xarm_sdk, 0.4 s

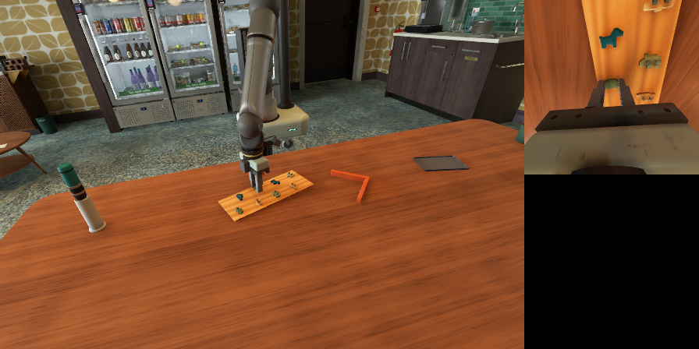R 490 -129 21, 0 0 -100, 94 33 0, 25. Base. Camera 1219 -236 522, -84 15 -53, 22 97 -8
arm.set_servo_cartesian([489.7, -129.0, 21.0, 179.9, -0.1, 109.5])
arm.set_gripper_position(194)
base.move(0.0, 0.0, 0.0)

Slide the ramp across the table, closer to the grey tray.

arm.set_servo_cartesian([513.9, -100.6, 20.0, 180.0, -0.1, 114.9])
arm.set_gripper_position(133)
base.move(0.0, 0.1, 0.0)
